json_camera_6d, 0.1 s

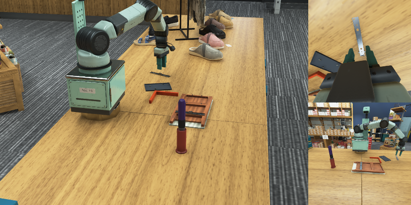R 46 -220 2446, 1 90 43, 55 -36 75, 37. Camera 901, -1 -90 -43
{"arm": {"position": [0.046, -0.220, 2.446], "rotation": [-0.834, -0.226, 0.503, 0.551, -0.361, 0.752], "gripper": 0.037}}

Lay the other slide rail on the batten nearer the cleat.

{"arm": {"position": [0.038, -0.208, 2.461], "rotation": [-0.831, -0.228, 0.507, 0.556, -0.360, 0.749], "gripper": 0.026}}
